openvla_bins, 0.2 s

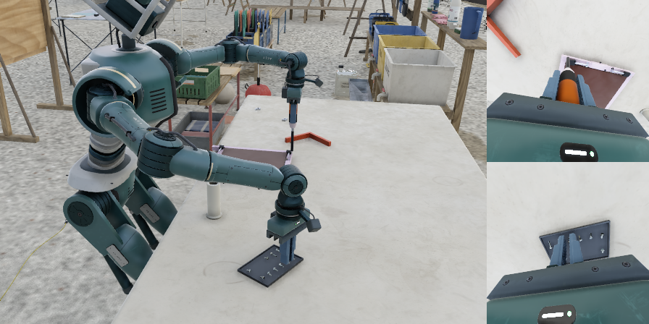R 107 233 1195, -1 91 41, -67 30 -68, 8. L 182 -160 1775, -1 91 41, -17 40 -90, 30. Base. Camera 738, 1 -91 -41

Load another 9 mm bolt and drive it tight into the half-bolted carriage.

128 128 128 128 128 128 21 129 129 128 128 128 128 0 128 128 128
